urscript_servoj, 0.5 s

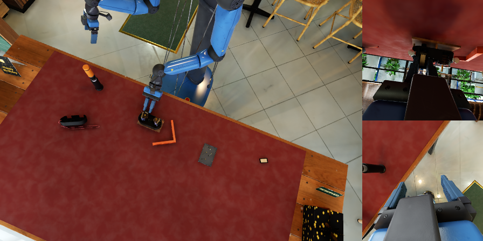R joints 13 4 117 1 -99 -1, 506 -311 178, 36 -8 -93, -21 -98 0, 92. L joints -20 -12 101 -45 -59 -118, 499 210 73, 69 39 -61, -50 87 0, 24. Torso joints 706. Base. Camera 671 599 1154, -24 -20 -95, -78 63 7
servoj([0.2266, 0.0712, 2.0474, 0.0099, -1.7333, -0.0131]) # right
rq_move(4) # right
servoj([-0.3405, -0.2013, 1.7680, -0.7801, -1.0214, -2.0547]) # left
rq_move(191) # left
set_torso([0.706])
set_base([0.000, 0.000, 0.0000])

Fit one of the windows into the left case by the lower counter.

servoj([-0.3309, -0.1949, 1.7358, -0.7658, -1.0042, -2.0508]) # left
rq_move(254) # left
set_base([0.000, 0.000, -0.0001])
